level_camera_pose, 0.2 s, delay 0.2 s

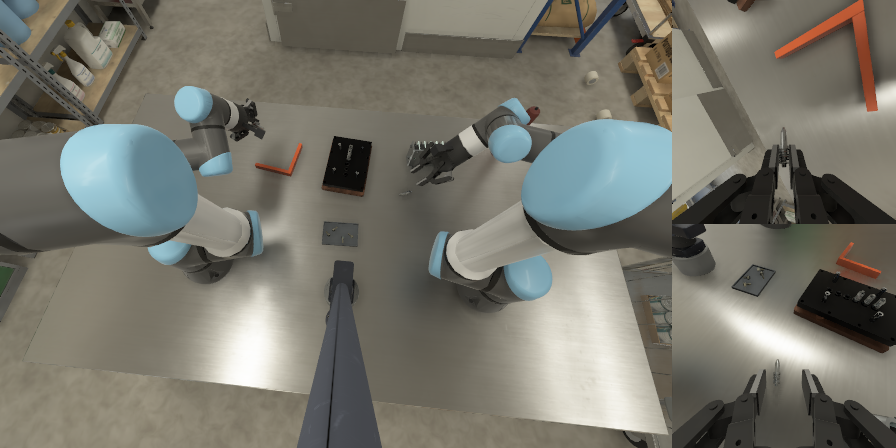R 265 740 454, -65 74 -18, -31 -4 95, 40. L -265 696 613, 18 83 53, -50 54 -67, 11. Camera 838, 0 93 36, 100 0 0
R566685364435574482469496595040 L434674403518583553450554433011

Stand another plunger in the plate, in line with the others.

R569693363432570480472500596040 L457673398521580556417545467000
